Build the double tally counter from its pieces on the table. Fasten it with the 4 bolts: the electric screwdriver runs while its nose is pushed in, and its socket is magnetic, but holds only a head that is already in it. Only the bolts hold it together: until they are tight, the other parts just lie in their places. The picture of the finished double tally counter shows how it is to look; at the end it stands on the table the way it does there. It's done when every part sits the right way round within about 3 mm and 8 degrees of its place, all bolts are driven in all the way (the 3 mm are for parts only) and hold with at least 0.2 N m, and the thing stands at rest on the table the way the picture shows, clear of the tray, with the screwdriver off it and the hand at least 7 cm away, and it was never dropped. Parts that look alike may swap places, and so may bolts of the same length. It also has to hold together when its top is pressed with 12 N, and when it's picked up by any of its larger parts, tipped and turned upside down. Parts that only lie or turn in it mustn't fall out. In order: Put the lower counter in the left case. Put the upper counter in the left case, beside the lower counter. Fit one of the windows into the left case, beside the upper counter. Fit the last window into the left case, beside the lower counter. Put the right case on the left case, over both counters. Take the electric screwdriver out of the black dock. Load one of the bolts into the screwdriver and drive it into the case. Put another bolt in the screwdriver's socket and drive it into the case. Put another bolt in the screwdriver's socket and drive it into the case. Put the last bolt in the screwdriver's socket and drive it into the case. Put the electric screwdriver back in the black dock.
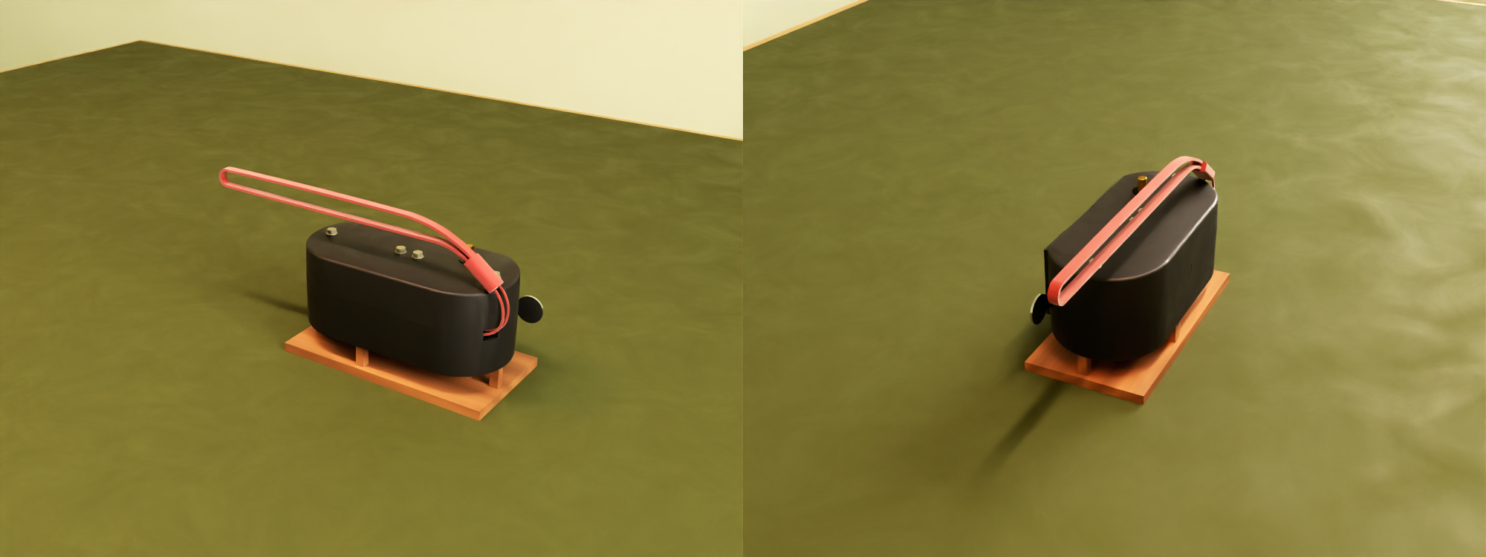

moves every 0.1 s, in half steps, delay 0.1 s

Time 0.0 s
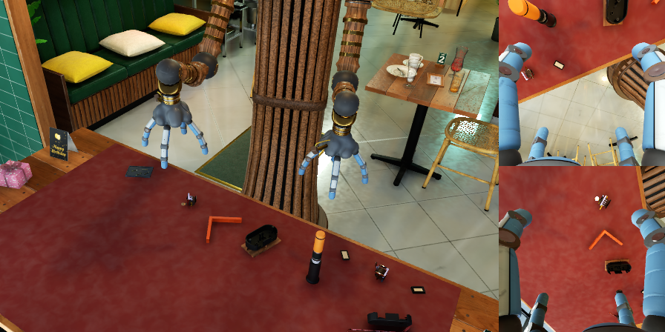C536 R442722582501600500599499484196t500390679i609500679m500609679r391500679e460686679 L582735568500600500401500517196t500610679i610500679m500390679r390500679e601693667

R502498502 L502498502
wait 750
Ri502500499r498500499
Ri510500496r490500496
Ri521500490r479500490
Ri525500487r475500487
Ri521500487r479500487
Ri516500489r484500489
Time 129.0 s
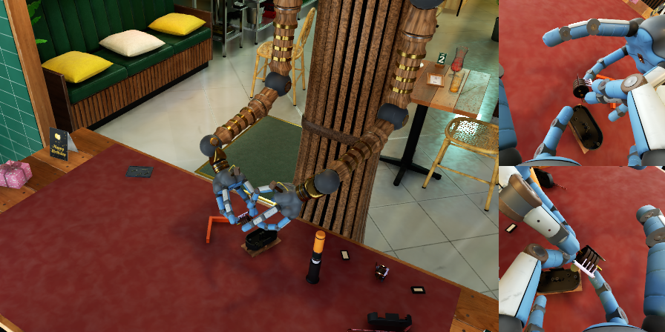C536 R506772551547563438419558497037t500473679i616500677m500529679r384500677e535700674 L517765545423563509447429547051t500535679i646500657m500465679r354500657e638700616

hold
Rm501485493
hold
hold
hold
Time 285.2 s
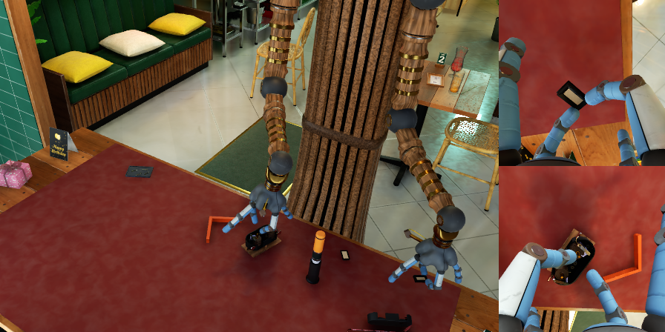C536 R520785554480598497449492585025t500477675i642500661m500521674r362500665e530698659 L664802515498600500497500600020t500520663i618500676m500481661r384500677e644700612

Ri507500494r489500490 L435462566506512518500
Rt500490505r491500492 L429462572507514519500
L425460570505514520500e523494559
L425464570505514520500
R499498503499498498500 L425466570508514521500m499508496
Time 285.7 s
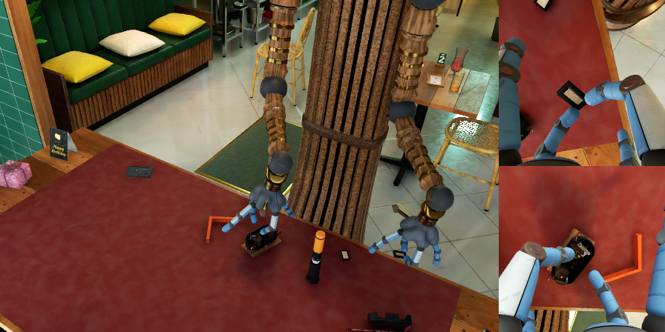C536 R520785554480598497449492585041t500470679i646500657m500530678r355500658e529698659 L646791532484599505508496600019t500519662i618500677m500481661r384500677e649699629

R498496504499494498500 L424468568508512521500m500508495
R496492505498488497500 L418468566506512522500t500495497
R493484504495476491500 L414468562504514523500
R490478506493466488500 L408470556504514523500m500509494
R486474508490454487500 L402472550504514526500
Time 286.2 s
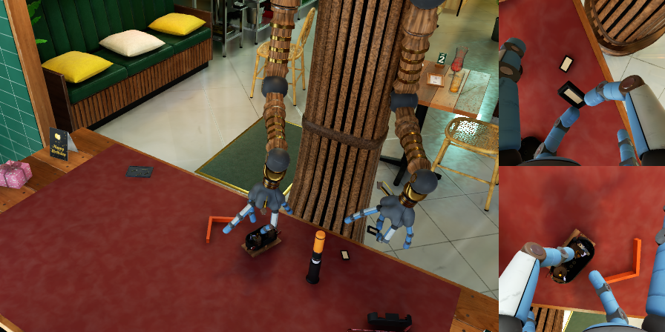C536 R519783554484598494440495580042t500469679i646500658m500531679r355500658e531698662 L624782549468594513521494598019t500519662i618500677m500481662r384500677e653697643

R481470507486446485500 L396476545504512526500
R479466508482442485500 L393480539503512524500
R478466506480442486500 L393482535503512524500
R478468506480442489500 L394480532501512525500
R479468503478442490500 L394478532501512525500
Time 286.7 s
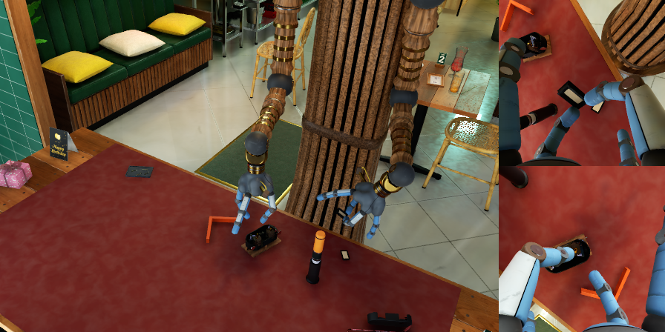C536 R515775555505597477409514539042t500469679i646500658m500531679r355500658e537700672 L596776561451585520534498594019t500519662i618500677m500481662r384500677e654696646

R481468504474442492500 L395478531500512523500
R481468504472444491500 L397478526500512523500
R482468506470446492500 L396482508501510525500
R480466505467446496500 L395486487500510523500
R480466505464448498500 L401490465500508521500
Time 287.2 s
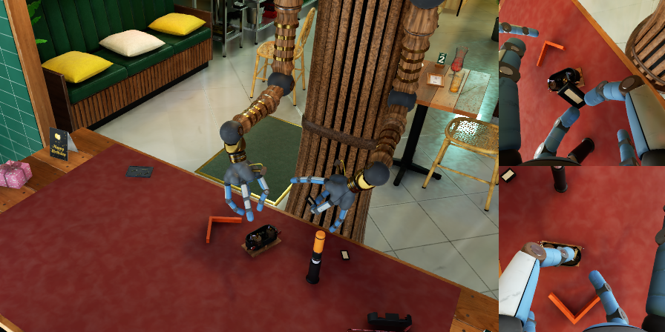C536 R510766555529588462405524481042t500469679i646500658m500531679r355500658e537700674 L566770568437573526544505590019t500519662i618500677m500481662r384500677e652697642

R480468505461450497500 L409494451499508519500
R480470502460450498500 L412498440498506517500t500496498
R480470502460452498500 L414500437497504515500m500509493
R481470504458452499500 L415502434497504515500
R485470502456456500500 L416502436497504515500
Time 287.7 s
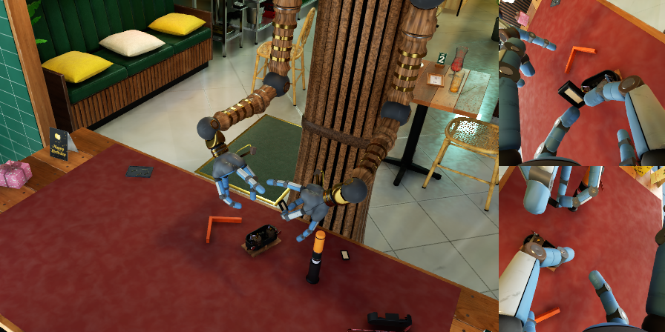C536 R505756555551571452426508433042t500469679i646500658m500531679r355500658e532700672 L540769554428561531549513586018t500519662i618500677m500481662r384500677e641700620

R497478495457462502500 L427502443497502511500
R509492488463468501500 L445500453498502508500
R527510482478482499500 L466498469497502506500
R536520479493494500500 L480498482498500504500m500510493
R533520481498500501500 L491498493
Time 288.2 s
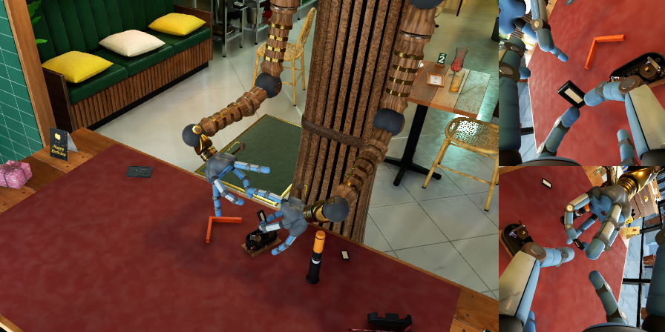C536 R506753552567553449451480415042t500469679i646500658m500531679r355500658e525699668 L522769541423554534551519584018t500519662i618500677m500482662r384500677e630698600

R519512489
R510506497
hold
hold
hold
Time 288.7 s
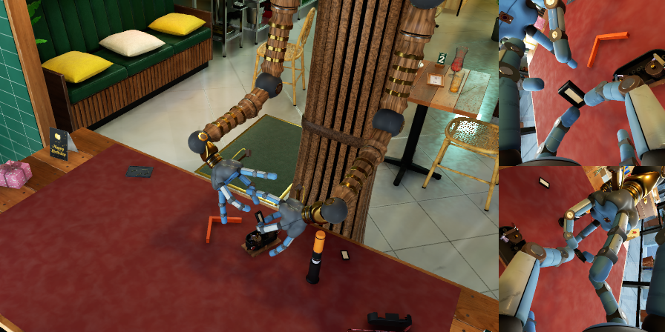C536 R511756549567553449451479415042t500469679i646500658m500531679r355500658e525699667 L521769540423554533550520584018t500519662i618500677m500482662r384500677e629697599

hold
hold
Lt500496498
Lm500510492
hold
hold
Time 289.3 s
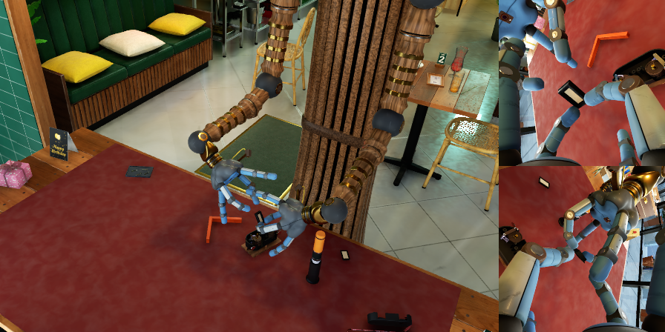C536 R511756549567553448451479415042t500469679i646500658m500531679r355500658e525699667 L521769540423554533550520584018t500519662i618500677m500482662r384500677e629697599

hold
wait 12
Lt500496498
hold
hold
hold
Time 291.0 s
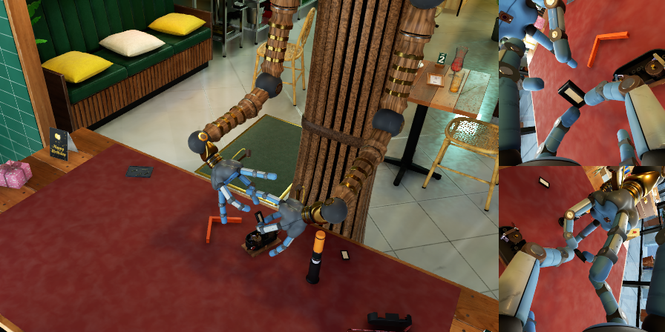C536 R511756549567553448451479415042t500469679i646500658m500531679r355500658e525699667 L521769540423554533550520584018t500519663i618500677m500482661r384500677e629697599

hold
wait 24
R504500500502502499500
R506502499502506496500
R507506500504510495500
R510506501506512494500
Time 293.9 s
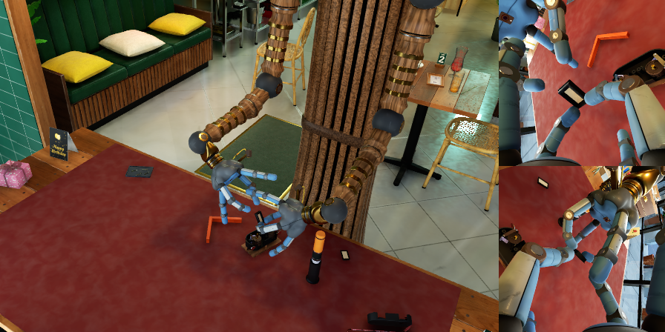C536 R511756548567553448449481416042t500469679i646500658m500531679r355500658e526699668 L521769540423554533550520584018t500519663i618500677m500482661r384500677e629697599

R511506498506512494500 Lm500509493
R511508496505512493500
R517512490504508495500
R520512486502504499500
R516508488500502500500
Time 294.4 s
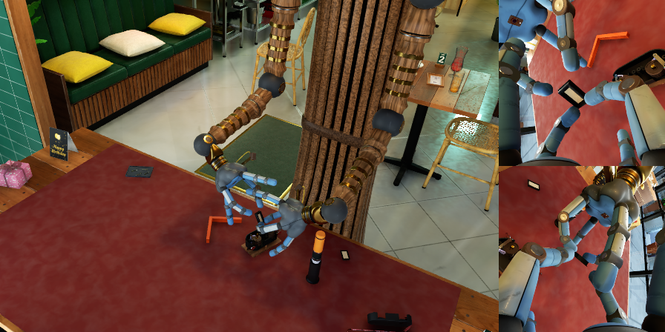C536 R514759547564552444440489421042t500469679i646500658m500531679r355500658e528699669 L521769540423554533550520584018t500519663i618500677m500482661r384500677e629697599

R512504493
R508502498
R504502500 Lt500495497
hold
R501502502
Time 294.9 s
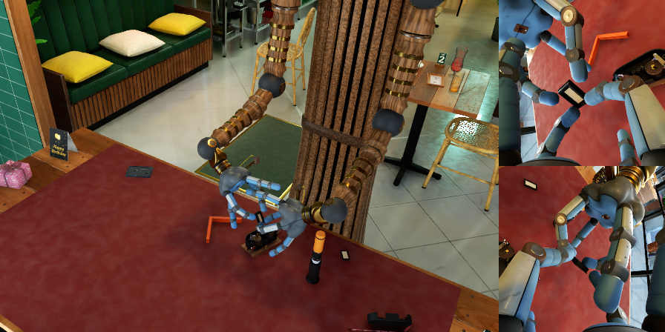C536 R517761545564552444440489421042t500469679i646500658m500531679r355500658e528699669 L521769539423554533550520584018t500519663i618500677m500482661r384500677e629697599

hold
R500500500
Rt500501499
Rt500506499m500496500
Rt500505500
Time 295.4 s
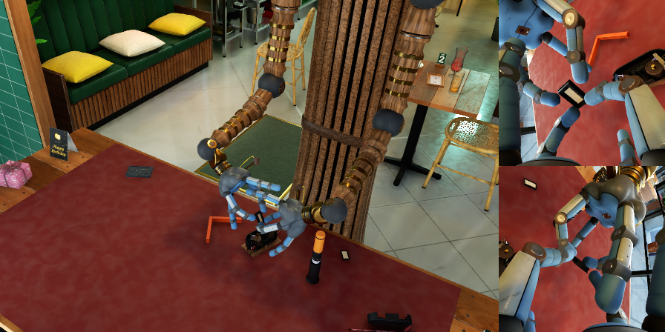C536 R517761544564552443439489421042t500470679i646500658m500531679r355500658e528699669 L521769539423554533550520584018t500519663i618500677m500482661r384500677e629697599

Rt500504500m500495500
Rt500504500m500495500
Rt500505500m500495500
Rm500495500
Rt500505500m500495500
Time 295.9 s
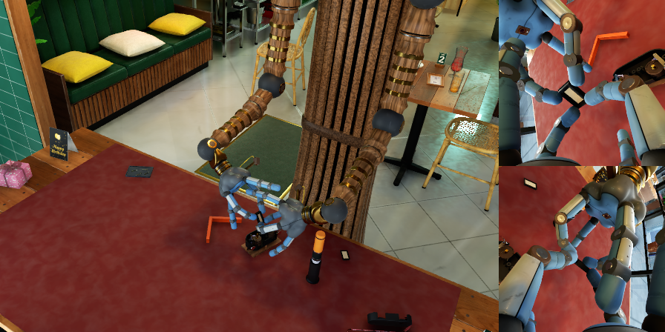C536 R517761544564552443439489421027t500477679i646500658m500524679r355500658e528699669 L521769540423554533550520584018t500519663i618500677m500482661r384500677e629697599

Rt500501500m500499500
Rt500505497i498500501m500492496r502500502
Rt500510494i495500505m500484491r507500506
Rt500514492i493500506m499480488r508500506
R501498502i492500506r508500506
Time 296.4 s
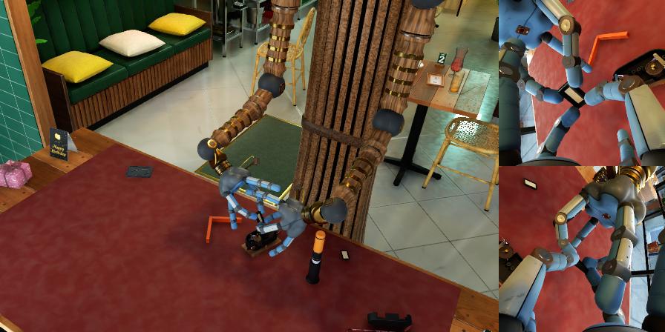C536 R517761544564552443439489421021t500480678i643500660m501520678r357500660e528699669 L521769540423554533550520584018t500519663i618500677m500482661r384500677e629697599

Rt500513493i492500506m499482490r508500506
Ri492500506r508500505
Ri492500505r508500505
Ri492500505r508500505
Ri492500505r508500505
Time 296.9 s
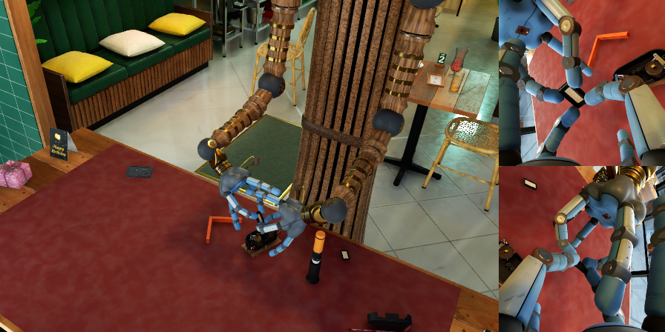C536 R517761544564552444440489421019t500481678i632500669m501519678r370500669e528699669 L521769540423554533550520584018t500519663i618500677m500482661r384500677e629697599

Ri492500505r509500505
Ri493500504r509500504
Rr507500503
hold
Ri498500501
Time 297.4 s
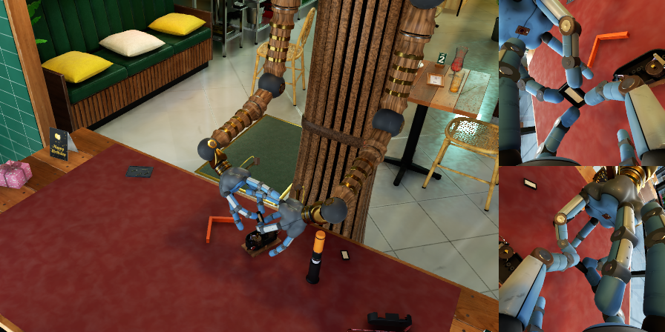C536 R517761544564552444440489421019t500481678i621500675m501519678r382500676e528699669 L521769540423554533550520584018t500519663i618500677m500482661r384500677e629697599

Rr501500501
hold
Ri499500500
hold
Ri499500500
Ri497500501m498483490
hold
hold
hold
hold
hold
Rt500513493
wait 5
Lm500509494
hold
hold
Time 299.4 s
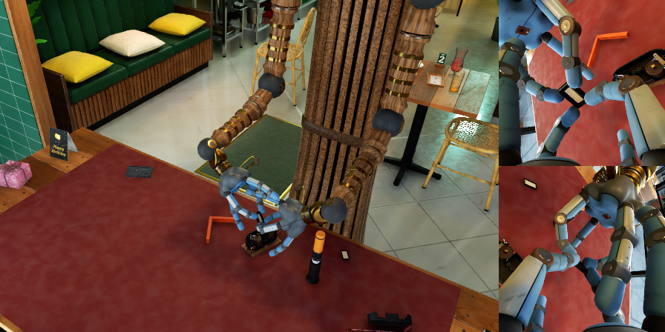C536 R517761544564552444440489421019t500481678i615500677m500520678r384500677e528699669 L521769540423554533550520584018t500519663i618500677m500482661r384500677e629697599

Rm499483491 Lm500509493
hold
hold
Rm500482490
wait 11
Lt500496497m500508494
Lt500498499m500504498
Lt500501500m500499500
hold
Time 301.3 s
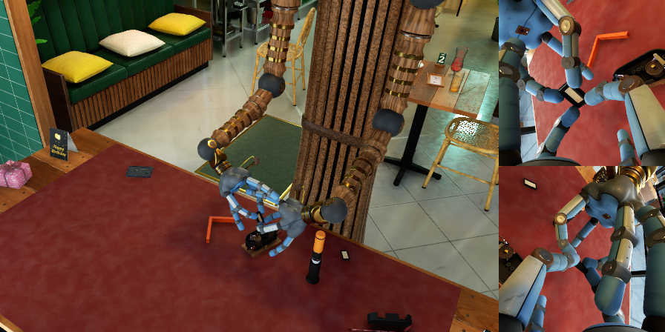C536 R517761544564552443439489421019t500481678i615500677m500520678r384500677e528699669 L521769540423554533550520584018t500519663i618500677m500482662r384500677e629697599

Lt500502500m500498500
Lt500503500m500497500
Lt500504500m500496500
Lt500509500i514500492m500490501r486500492
Lt500510500i517500490m500489501r480500489
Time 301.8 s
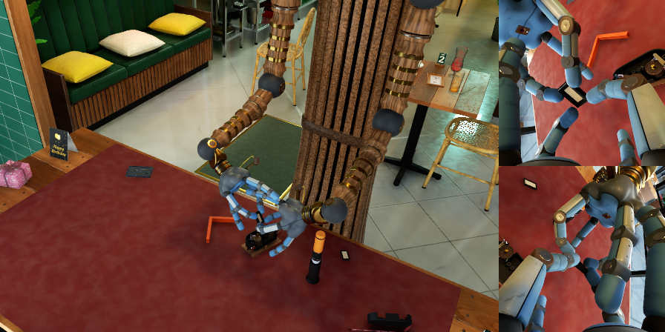C536 R517761544564552443439489421019t500481678i615500677m500520678r384500677e528699669 L521769539423554533550520584027t500524663i618500676m500478662r384500677e629697599

Li516500490m500491501r480500488
Li513500490r483500488
Li511500491r489500491
Li509500493r492500494
L505502497
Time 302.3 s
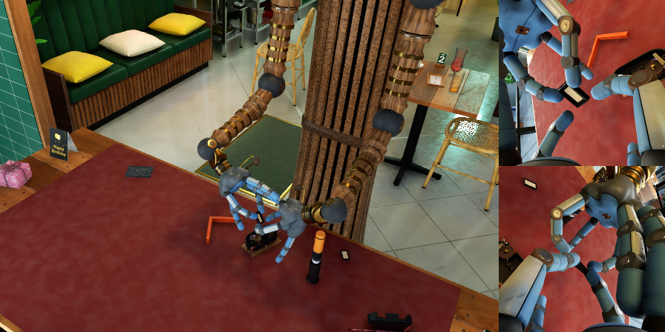C536 R517761544564552443439489421019t500481678i615500677m500520678r384500677e528699669 L521769539423554533550520584046t500533663i640500663m500467663r357500660e629697599

L512508493i507500494
R500496504 L516520479i505499496
R497490506 L516530468i504499496
R489478513 L518514464495502499500i501500499
R480466521501502502500 L523486468487506494500
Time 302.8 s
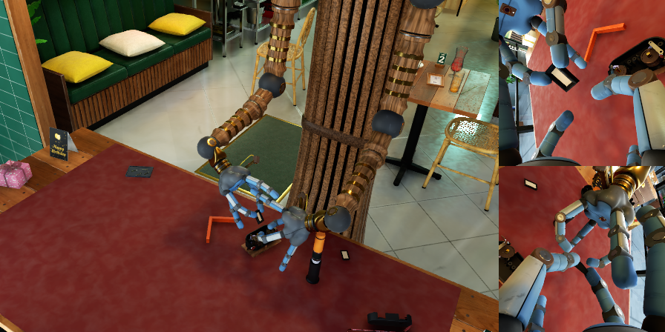C536 R516760545564552443439489421019t500481678i615500677m500520678r384500677e529699669 L524775534423554533550520584046t500533663i645500658m500467663r354500658e628696594

R484468528509502507500 L540460486479512487500r500500499
R491478528516504511500 L561444508472518484500
R500496523521508516500 L579450523470524480500r498500498
R509514516523510519500 L592470530470530476500r497500497
R516530507523508519500 L600488532469536474500r497500497
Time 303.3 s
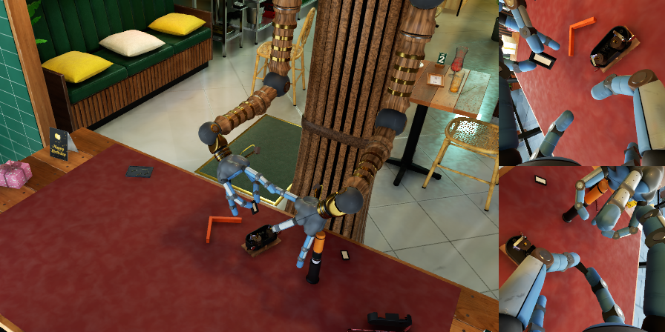C536 R512756552555565448436492423019t500481678i615500677m500520678r384500677e534700673 L540764533436571530566531568046t500533663i645500659m500467663r358500661e633698602

R519538501523508519500 L603494530469538474500r495500496
R518542494524510521500 L602496528470536473500r497500497
R522544494524510521500 L600496527469536472500
R524548493523510519500 L601496529469538472500r496500496
R527552495523508519500 L604496532469538472500r495500496
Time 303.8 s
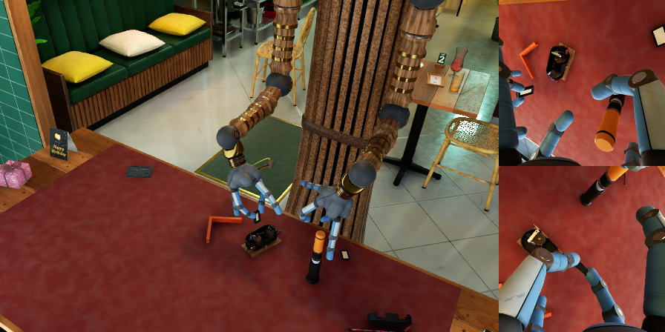C536 R517768551537584461431497428019t500482678i615500677m500520678r384500677e536700673 L569763540465591521591527532046t500533663i645500659m500467663r359500662e640700617

R526554496523508519500 L603500533471536471500
R525556495519508517500 L601504534472536472500
R518550494512506512500 L589514529478532474500
R511540498506502506500 L572524520483526475500
R503528501 L552526514489520481500
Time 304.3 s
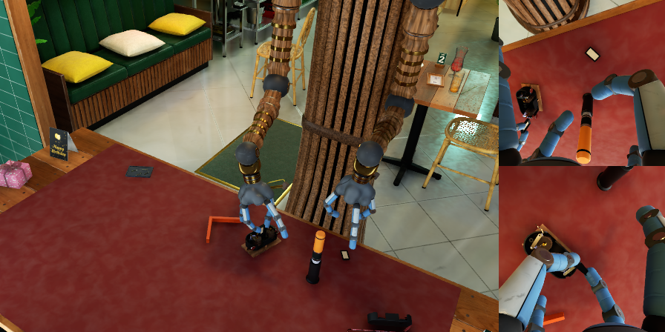C536 R522784550523594474426500432019t500482678i615500677m500520678r384500677e533699668 L596765547492600504600508496046t500533663i645500659m500467663r354500657e649698636

R501518502 L531520510493512488500
R499510503 L517512506496506493500
R500506504
L502500503
R499500503
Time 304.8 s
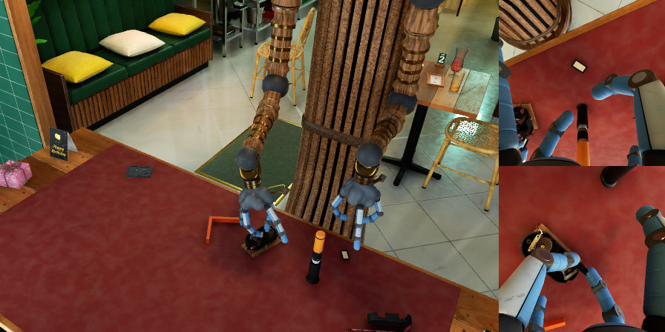C536 R523788550523594475427500432019t500482678i615500677m500520678r384500677e532699667 L603769548500600499599500488046t500533663i645500659m500467663r354500657e652697640

R499502503
Rm501482490
hold
R501498502501502502500
hold
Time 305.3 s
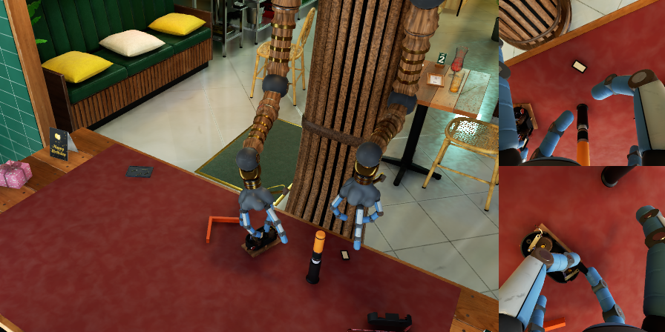C536 R522789550523594475426500432019t500482678i615500677m501520678r384500677e532699667 L603769548500600499599500488046t500533663i645500659m500467663r354500657e652697640

R501498502500500500500m499482490
hold
hold
hold
hold
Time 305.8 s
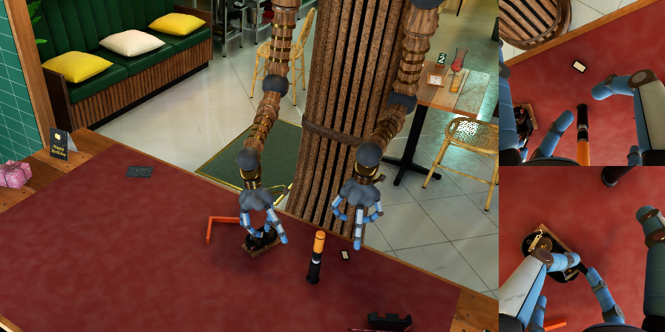C536 R523788550522594475426500433019t500482678i615500677m500520678r384500677e532699667 L603769548500600499599500488046t500533663i645500659m500467663r354500657e652697640

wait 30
Rm501482490
hold
Rm500482490
hold
Rt500511494m499485492
R501500502t500509495m500488493
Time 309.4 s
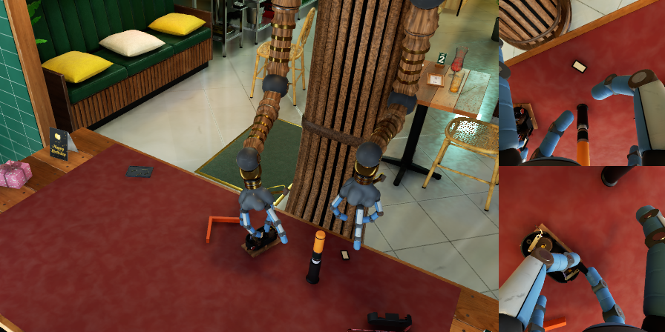C536 R523788550522594475426500433019t500482678i615500677m501520678r384500677e532699667 L603769548500600499599500488046t500533663i645500659m500467663r354500657e652697640

R501500502497500499500t500508496m500489495
R499500503t500507496m500490495
Rt500506497m500491496
R499500503499500498500m500491496
R500500504496502498500t500505497m500492496
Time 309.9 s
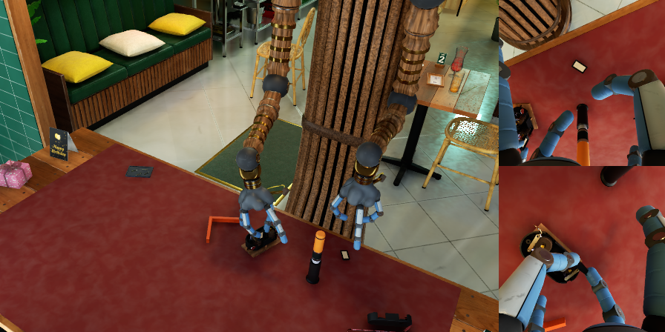C536 R522789550523594474426499433020t500481678i615500677m501521678r384500677e532699667 L603769548500600499599500488046t500533663i645500659m500467663r354500657e652697640

R500500504496502498500
R499500503496500498500
Rt500505498
R499500503497502499500
R499498503496502498500
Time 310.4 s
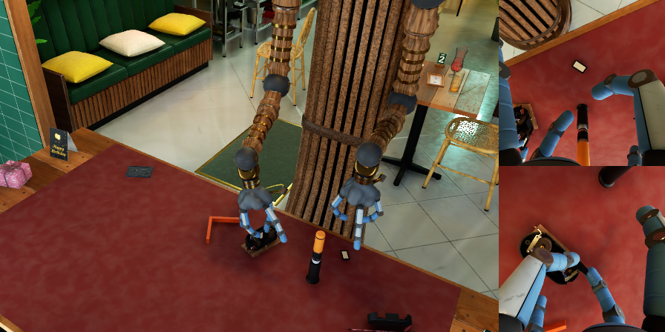C536 R522789550524593471425499433020t500481678i615500677m501520678r384500677e533699668 L603769548500600499599500488046t500533663i645500659m500467663r354500657e652697640

R501498502496500498500m500493496
R499500503496500498500
Rm500493497
R498502504497502499500
R499504503
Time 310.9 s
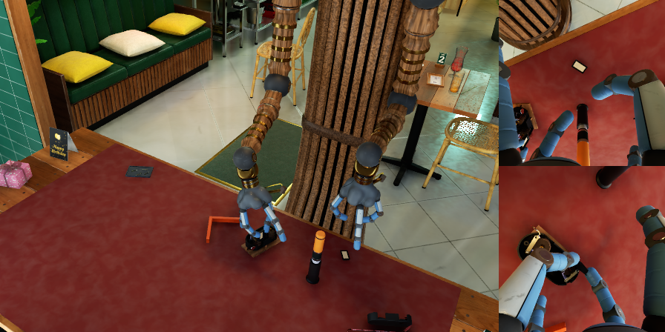C536 R522789551526591468425498434020t500481678i615500677m501521678r384500677e534699670 L603769548500600499599500488046t500533663i645500659m500467663r354500657e652697640

R502508503
R502508503
R501510502
R498510501
R499510503m499492496
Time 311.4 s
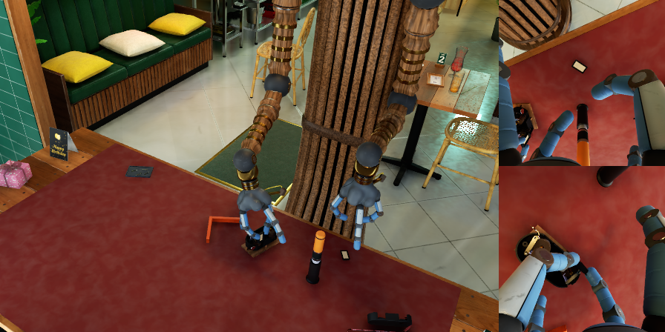C536 R522792551526591468424498434020t500481678i615500677m501521678r384500677e534699670 L603769548500600499599500488046t500533663i645500659m500467663r354500657e652697640

R498508504
R498506504
R499506503m500493496
R501506502
R501504502
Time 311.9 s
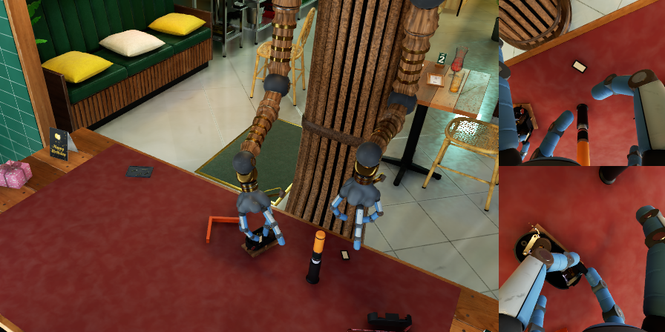C536 R522794551526591468424498434020t500481678i615500677m500520678r384500677e533699669 L603769548500600499599500488046t500533663i645500659m500467663r354500657e652697640

R501504502m500493497
R500506500501500502500
R500508500
R499498503500500500500m499494498
R498496501t500506497
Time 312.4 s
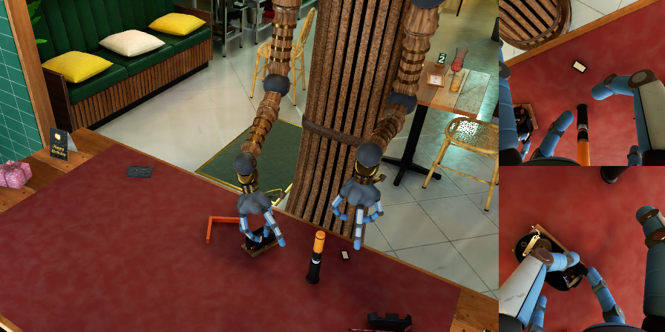C536 R522796551525591468425498434019t500481678i615500677m501519678r384500677e533699669 L603769548500600499599500488046t500533663i645500659m500467663r354500657e652697640

hold
Rm499493497
hold
hold
hold
hold
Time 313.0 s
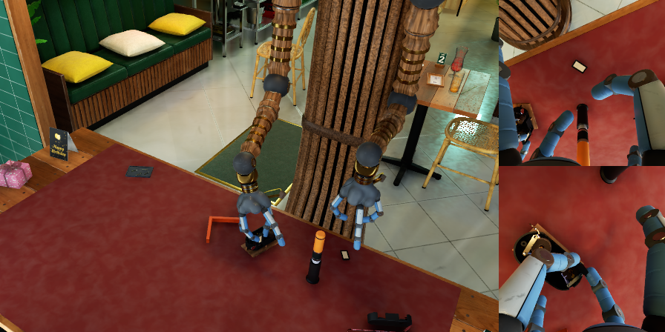C536 R522795551525591468425498434019t500482678i615500677m500520678r384500677e533699669 L603769548500600499599500488046t500533663i645500659m500467663r354500657e652697640

hold
hold
hold
hold
hold
hold
hold
hold
hold
hold
Rm500493496
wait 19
Rm501493497
